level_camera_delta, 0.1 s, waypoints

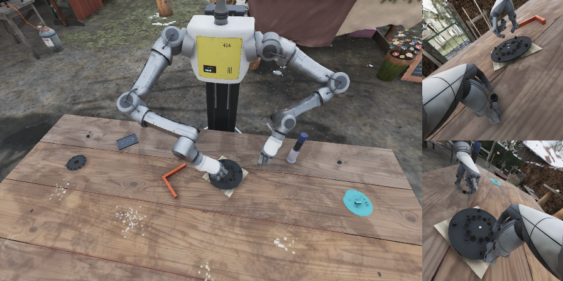R 4 816 454, 13 99 8, 93 -9 -37, 18, tips 16 27 122, 17 75 124, 7 47 80, -11 44 71. L 243 859 557, -14 99 -2, 48 9 87, 19, tips 16 -26 123, 17 -75 124, 7 -47 80, -10 -44 71. Base. Camera 870, -2 78 63, 100 2 0

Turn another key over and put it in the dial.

R500500500500500500499t500500500i500500500m500500500r500500500 L499506501500500501499t500499500i500501500m500500500r500500500 B500500500
